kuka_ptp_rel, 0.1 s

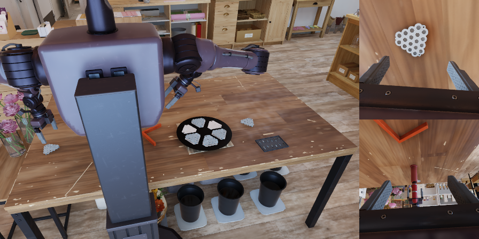R joints 37 73 -54 106 -59 21 28, 412 -213 1014, 1 67 -74, -100 0 -1, 100. L joints 77 52 -119 71 -48 8 5, 481 394 854, -1 -6 -100, 95 -30 1, 104. Torso joints 873. Base. Camera -641 -59 1644, 80 -17 -58, -21 -98 -1

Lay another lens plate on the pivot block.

R: PTP_REL {A1 -0.85, A2 0.63, A3 0.70, A4 1.46, A5 1.64, A6 1.35, A7 1.24}
L: PTP_REL {A1 -1.42, A2 -1.29, A3 -0.17, A4 -2.26, A5 0.97, A6 0.14, A7 -0.45}
